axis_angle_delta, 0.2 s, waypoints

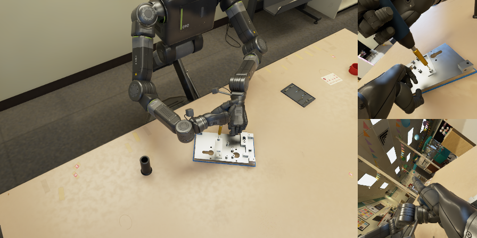R 515 -124 234, -52 84 14, 85 51 8, 0, tips 67 94 79, 22 46 83, 5 40 79, -11 36 75, -29 45 77. L 547 -105 36, 2 -9 -100, -86 51 -6, 6, tips 18 -32 107, 18 -61 108, 7 -44 74, -10 -40 66, -22 -39 60. Base. Camera 1072 -720 1057, -54 35 -77, 54 84 0

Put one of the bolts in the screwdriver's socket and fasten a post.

right position: 0.1 0.0 -0.1; rotation: 0.48 -0.44 0.76 0.7; thumb: -0.3 0.1 0.1; index: 0.0 -0.1 -0.5; middle: 0.0 0.1 -0.5; ring: 0.0 0.2 -0.3; little: 0.0 0.0 -0.2
left position: 0.0 0.0 0.0; rotation: -0.71 -0.66 0.23 0.3; gripper: 0.6; thumb: -0.1 0.0 0.1; index: 0.0 0.0 0.0; middle: 0.0 0.0 0.0; little: 0.0 0.0 -0.1
base: 0.0 0.0 0.0
